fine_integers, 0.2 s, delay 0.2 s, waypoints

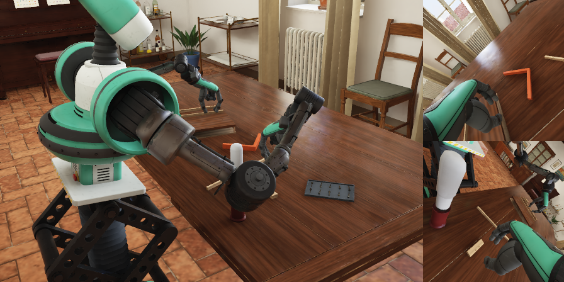R 472 -177 140, 8 0 -100, -35 94 -3, 35, tips 15 22 124, 23 72 125, 6 72 125, -10 40 66, -21 39 59. L 523 301 142, 0 1 -100, -99 17 0, 27, tips 15 -26 124, 24 -68 126, 6 -68 125, -10 -40 66, -21 -39 59. Base. Camera -231 -1052 706, 44 80 -41, 86 -50 -4
47177,-17715,14007,-5504,30090,-229,3543,1521,2171,12446,2349,7231,12533,643,7198,12543,-961,4034,6578,-2138,3940,5912,52309,30072,14157,-20199,24007,54,2742,1482,-2555,12419,2363,-6800,12559,622,-6793,12494,-1003,-4041,6581,-2131,-3916,5919,0,0,0

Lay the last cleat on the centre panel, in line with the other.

46123,-14363,13986,-11840,28159,-272,3515,1444,2159,12446,2346,7149,12532,640,7245,12539,-963,4011,6488,-2125,3931,5879,52318,30086,14149,-20285,23944,31,2633,1495,-2567,12421,2359,-6703,12463,620,-6799,12491,-1002,-4037,6554,-2125,-3917,5927,7,-36,1
